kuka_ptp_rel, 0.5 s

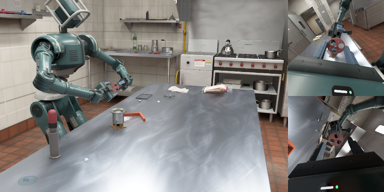R joints 56 53 -92 108 2 35 -77, 363 -21 178, -1 100 -1, -65 0 76, 72. L joints 40 53 -71 109 -22 36 -147, 367 31 180, 0 -100 -2, -78 1 -63, 55. Torso joints 392. Base. Camera 1100 -1589 553, -31 92 -24, 95 32 1

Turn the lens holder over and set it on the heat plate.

L: PTP_REL {A1 -0.84, A2 -1.68, A3 0.32, A4 0.25, A5 -0.25, A6 -1.55, A7 -1.00}
L: GRIP(48.4)
